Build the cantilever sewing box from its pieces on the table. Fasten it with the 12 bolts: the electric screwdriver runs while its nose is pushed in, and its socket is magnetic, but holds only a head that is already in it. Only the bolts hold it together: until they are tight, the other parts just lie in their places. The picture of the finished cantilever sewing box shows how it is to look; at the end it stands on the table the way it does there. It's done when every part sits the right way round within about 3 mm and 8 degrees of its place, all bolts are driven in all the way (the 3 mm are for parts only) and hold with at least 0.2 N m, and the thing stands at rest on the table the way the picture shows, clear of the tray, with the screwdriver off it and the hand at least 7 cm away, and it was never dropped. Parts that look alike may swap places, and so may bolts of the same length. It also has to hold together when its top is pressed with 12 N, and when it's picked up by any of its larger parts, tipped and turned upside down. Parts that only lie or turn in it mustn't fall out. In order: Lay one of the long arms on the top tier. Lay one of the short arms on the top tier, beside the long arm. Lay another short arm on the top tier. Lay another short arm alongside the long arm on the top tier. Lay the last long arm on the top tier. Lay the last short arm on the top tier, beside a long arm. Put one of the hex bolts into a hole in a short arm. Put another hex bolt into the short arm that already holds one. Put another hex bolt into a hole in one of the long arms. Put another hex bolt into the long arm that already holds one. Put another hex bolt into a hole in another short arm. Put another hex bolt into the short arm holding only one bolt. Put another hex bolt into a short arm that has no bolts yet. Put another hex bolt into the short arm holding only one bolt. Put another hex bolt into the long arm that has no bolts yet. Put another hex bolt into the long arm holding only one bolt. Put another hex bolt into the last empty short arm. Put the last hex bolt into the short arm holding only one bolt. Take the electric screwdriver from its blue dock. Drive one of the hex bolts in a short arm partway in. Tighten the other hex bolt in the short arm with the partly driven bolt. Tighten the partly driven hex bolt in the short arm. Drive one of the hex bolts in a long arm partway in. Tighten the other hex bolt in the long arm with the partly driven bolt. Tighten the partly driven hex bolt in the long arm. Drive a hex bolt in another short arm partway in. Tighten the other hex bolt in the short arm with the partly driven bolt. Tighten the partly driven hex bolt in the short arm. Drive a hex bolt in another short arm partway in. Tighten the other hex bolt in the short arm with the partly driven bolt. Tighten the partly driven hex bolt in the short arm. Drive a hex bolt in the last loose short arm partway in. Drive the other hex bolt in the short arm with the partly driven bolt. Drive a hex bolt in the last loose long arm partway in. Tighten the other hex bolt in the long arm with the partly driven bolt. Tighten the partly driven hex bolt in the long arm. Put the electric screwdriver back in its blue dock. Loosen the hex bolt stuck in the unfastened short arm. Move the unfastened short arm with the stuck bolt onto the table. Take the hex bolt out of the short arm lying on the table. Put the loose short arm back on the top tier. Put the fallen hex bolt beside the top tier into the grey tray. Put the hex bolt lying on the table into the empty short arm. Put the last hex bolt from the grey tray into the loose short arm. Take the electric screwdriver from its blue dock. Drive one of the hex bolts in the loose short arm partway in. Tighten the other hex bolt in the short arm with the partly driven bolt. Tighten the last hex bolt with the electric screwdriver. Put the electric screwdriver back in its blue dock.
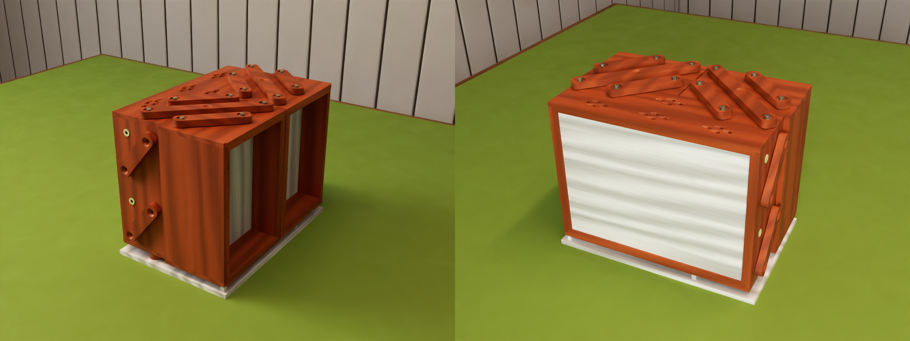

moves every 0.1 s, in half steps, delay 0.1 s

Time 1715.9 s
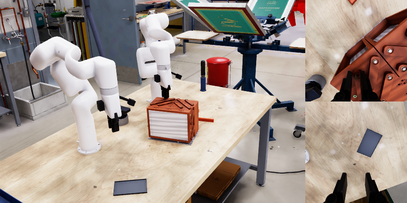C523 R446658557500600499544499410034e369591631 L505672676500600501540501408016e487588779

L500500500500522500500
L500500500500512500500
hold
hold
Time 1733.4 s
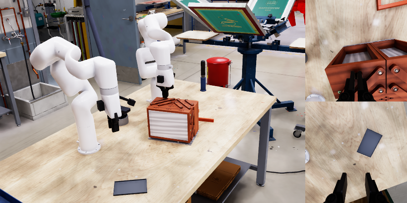C523 R446658557500600499544499410034e369591631 L505672676499600501585501448005e485588779

L498502500502488500500
L498502500500482500500
L498502500500476500500
L498502500500476500500
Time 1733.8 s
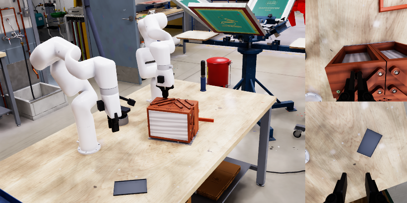C523 R446658557500600499544499410034e369591631 L505672676500600501589501454005e485588778

L498502500500474502500
L500502500500478502500
L500502500500486500500
hold
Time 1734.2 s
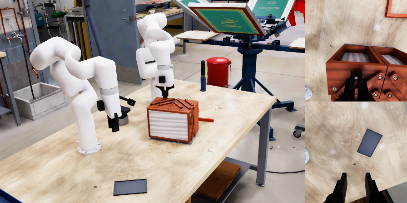C523 R446658557500600499544499410034e369591631 L505672676499600501595501470005e484588778

hold
hold
hold
hold
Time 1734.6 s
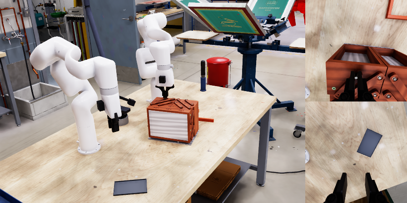C523 R446658557500600499544499410034e369591631 L505672676499600501596501472005e484588778

hold
hold
hold
hold
hold
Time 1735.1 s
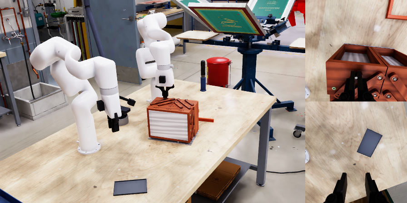C523 R446658557500600499544499410034e369591631 L505672676499600501596501472005e484588778

hold
hold
hold
hold
hold
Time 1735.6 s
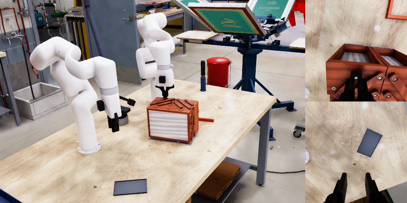C523 R446658557500600499544499410034e369591631 L505672676499600501596501472005e484588778

hold
hold
hold
hold
hold
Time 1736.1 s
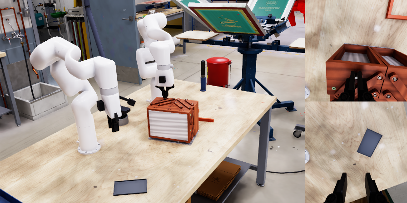C523 R446658557500600499544499410034e369591631 L505672676499600501596501472005e484588778

hold
hold
hold
hold
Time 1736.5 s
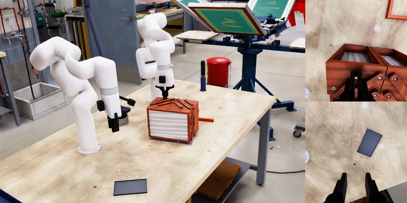C523 R446658557500600499544499410034e369591631 L505672676499600501596501472005e484588778

hold
hold
hold
hold
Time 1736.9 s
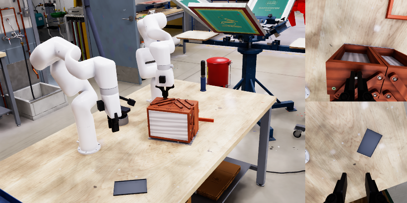C523 R446658557500600499544499410034e369591631 L505672676499600501596501472005e484588778

hold
hold
hold
hold
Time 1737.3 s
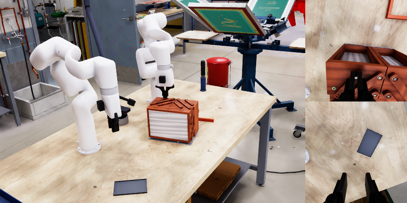C523 R446658557500600499544499410034e369591631 L505672676499600501596501472005e484588778

hold
hold
hold
hold
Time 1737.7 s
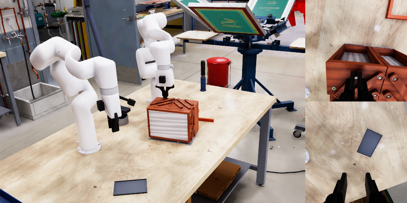C523 R446658557500600499544499410034e369591631 L505672676499600501596501472005e484588778

hold
hold
hold
hold
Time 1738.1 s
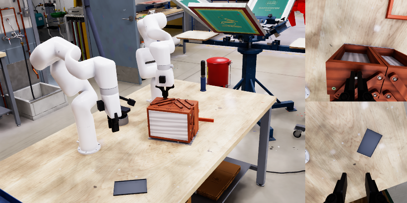C523 R446658557500600499544499410034e369591631 L505672676499600501596501472005e484588778

hold
hold
hold
hold
hold
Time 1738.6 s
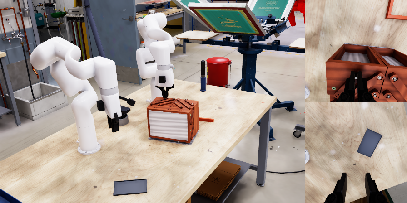C523 R446658557500600499544499410034e369591631 L505672676499600501596501472005e484588778

hold
hold
hold
hold
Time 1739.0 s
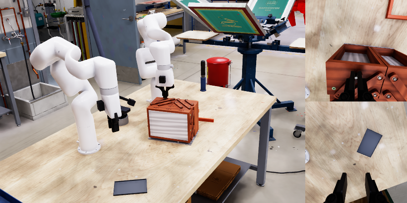C523 R446658557500600499544499410034e369591631 L505672676499600501596501472005e484588778

hold
hold
hold
hold
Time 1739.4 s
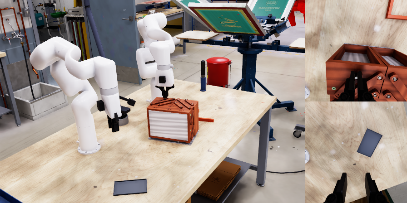C523 R446658557500600499544499410034e369591631 L505672676499600501596501472005e484588778

hold
hold
L500502500500500500514
L500502500500500500509
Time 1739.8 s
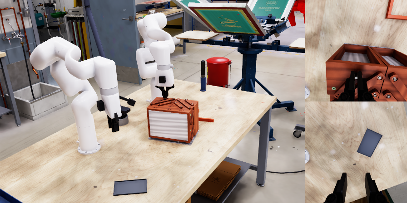C523 R446658557500600499544499410034e369591631 L505672676499600501596501472005e484588778

hold
hold
hold
L500498500
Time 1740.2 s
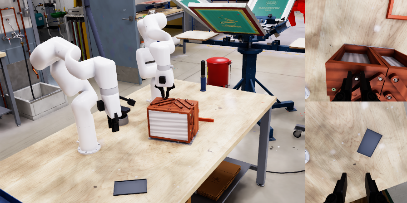C523 R446658557500600499544499410034e369591631 L505673676499600501596501472015e484588778

hold
hold
hold
hold
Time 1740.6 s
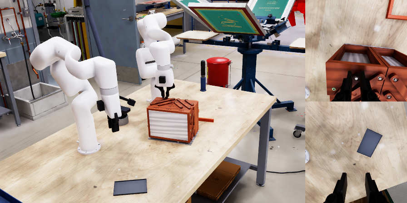C523 R446658557500600499544499410034e369591631 L505673676499600501596501472015e484588778

hold
hold
hold
hold
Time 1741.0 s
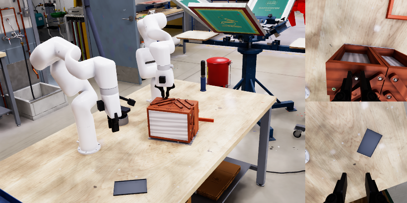C523 R446658557500600499544499410034e369591631 L505673676499600501596501472015e484588778

hold
hold
L500500500500502500500
L500500500500518500500
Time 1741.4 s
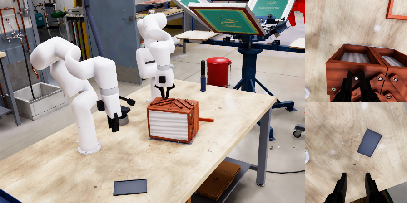C523 R446658557500600499544499410034e369591631 L505673676499600501596501472015e484588778

L500500500500534500500
L500500500500530500500
hold
hold
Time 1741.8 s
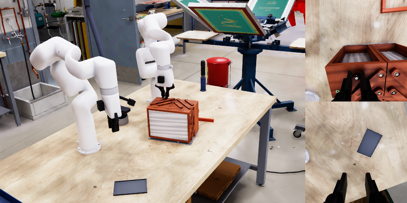C523 R446658557500600499544499410034e369591631 L505673676499600501589501455015e484588778

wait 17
L500500500500500500485
hold
hold
hold
hold
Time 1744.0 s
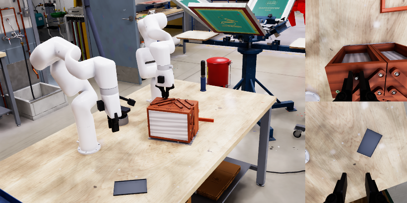C523 R446658557500600499544499410034e369591631 L505673676500600501590501456008e484588778

hold
hold
hold
hold
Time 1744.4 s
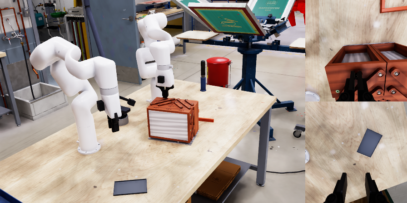C523 R446658557500600499544499410034e369591631 L505672676500600501590501456005e484588778

hold
hold
hold
hold
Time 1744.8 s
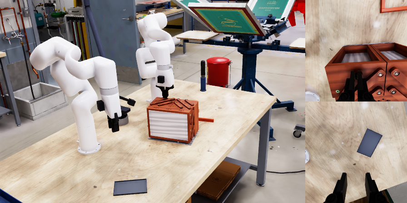C523 R446658557500600499544499410034e369591631 L505672676500600501590501456005e484588778

hold
hold
hold
L500500500
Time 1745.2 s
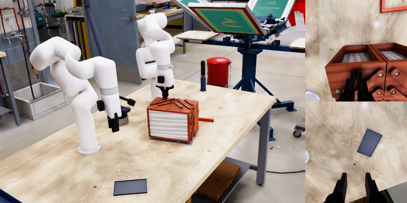C523 R446658557500600499544499410034e369591631 L505672676500600501590501456005e484588778

hold
hold
hold
hold
hold
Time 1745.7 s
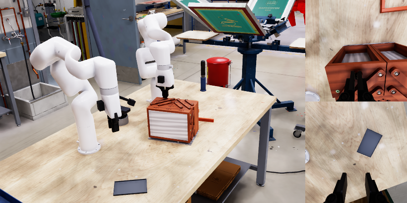C523 R446658557500600499544499410034e369591631 L505672676500600501590501456005e484588778

hold
hold
hold
hold
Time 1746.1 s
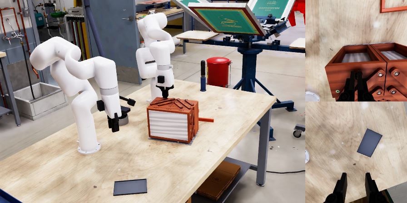C523 R446658557500600499544499410034e369591631 L505672676500600501590501456005e484588778

hold
L500500500500492500500
L500500500500478500500
L500500500500470500500
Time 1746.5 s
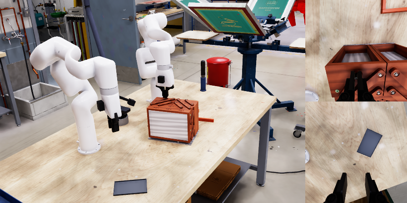C523 R446658557500600499544499410034e369591631 L505672676499600501591501459005e484588778

L500500500500468500500
L500500500500468500500
L500500500500466500500
L500500500500466500500
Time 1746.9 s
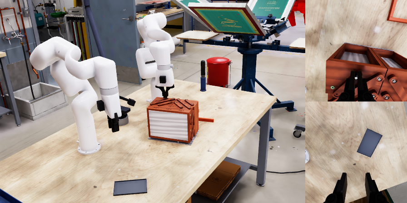C523 R446658557500600499544499410034e369591631 L505672676499600501598501481005e483588778

L500502500500468500500
L500502500500468500500
L500502500500466500500
L500500500500466500500
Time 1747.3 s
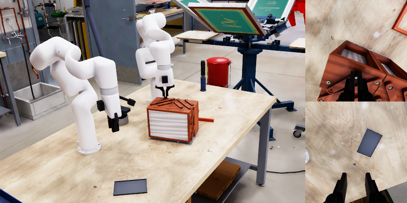C523 R446658557500600499544499410034e369591631 L505672676499600501600501504005e482588778

L500500500500468500500
L500500500500468498500
L500500500500468498500
L500500500500502500500
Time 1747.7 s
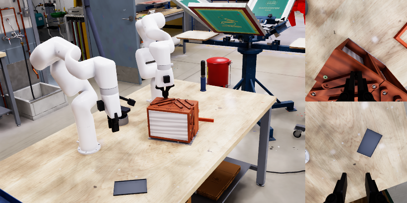C523 R446658557500600499544499410034e369591631 L505672676500600501596500527005e481588778

hold
hold
hold
hold
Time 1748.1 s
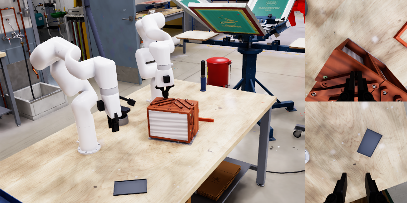C523 R446658557500600499544499410034e369591631 L505672676499600501597501523005e481588778

L500500500500500500514
L500500500500500500507
hold
hold
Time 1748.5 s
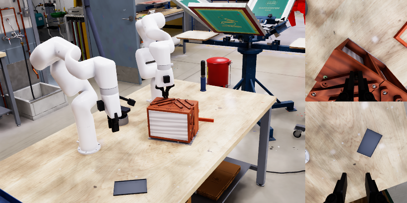C523 R446658557500600499544499410034e369591631 L505672676499600501597501523012e481588778

hold
hold
hold
hold
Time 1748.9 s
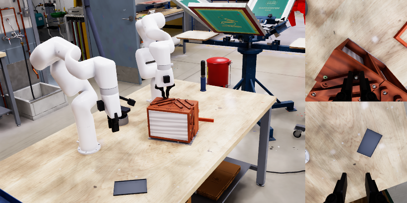C523 R446658557500600499544499410034e369591631 L505672676499600501597501523013e481588778

hold
hold
hold
hold
